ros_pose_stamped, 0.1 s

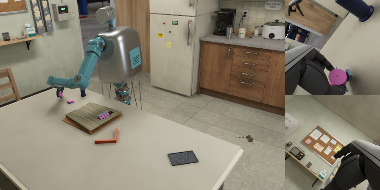R 537 -330 256, 88 0 -48, 48 0 88, 72, tips 15 -13 123, 15 105 124, 6 44 74. L 405 345 45, 35 -8 -93, -15 98 -13, 21, tips 15 -21 124, 15 -69 126, 7 -45 63. Base. Camera -1028 1735 899, 39 -82 -43, -91 -42 -3
right_pose: {position: {x: 0.5374, y: -0.3298, z: 0.2564}, orientation: {x: 0.609, y: 0.607, z: 0.363, w: 0.359}}
right_gripper: {position: 0.0722}
right_thumb: {thumb_x: 0.0147, thumb_y: -0.0127, thumb_z: 0.1226}
right_index: {index_x: 0.0152, index_y: 0.1054, index_z: 0.1237}
right_middle: {middle_x: 0.0062, middle_y: 0.0437, middle_z: 0.0743}
left_pose: {position: {x: 0.4052, y: 0.3446, z: 0.0452}, orientation: {x: -0.085, y: 0.980, z: -0.054, w: 0.173}}
left_gripper: {position: 0.0214}
left_thumb: {thumb_x: 0.0146, thumb_y: -0.0207, thumb_z: 0.1241}
left_index: {index_x: 0.0152, index_y: -0.0694, index_z: 0.1255}
left_middle: {middle_x: 0.0066, middle_y: -0.0449, middle_z: 0.0626}
base: {forward: 0.0000, left: 0.0000, turn_left: 0.000}

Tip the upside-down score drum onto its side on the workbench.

right_pose: {position: {x: 0.5374, y: -0.3298, z: 0.2565}, orientation: {x: 0.609, y: 0.607, z: 0.363, w: 0.359}}
right_gripper: {position: 0.0723}
right_thumb: {thumb_x: 0.0147, thumb_y: -0.0130, thumb_z: 0.1226}
right_index: {index_x: 0.0156, index_y: 0.1056, index_z: 0.1242}
right_middle: {middle_x: 0.0066, middle_y: 0.0435, middle_z: 0.0738}
left_pose: {position: {x: 0.4062, y: 0.3441, z: 0.0436}, orientation: {x: -0.118, y: 0.986, z: -0.061, w: 0.102}}
left_gripper: {position: 0.0061}
left_thumb: {thumb_x: 0.0160, thumb_y: -0.0331, thumb_z: 0.1222}
left_index: {index_x: 0.0169, index_y: -0.0564, index_z: 0.1225}
left_middle: {middle_x: 0.0067, middle_y: -0.0442, middle_z: 0.0632}
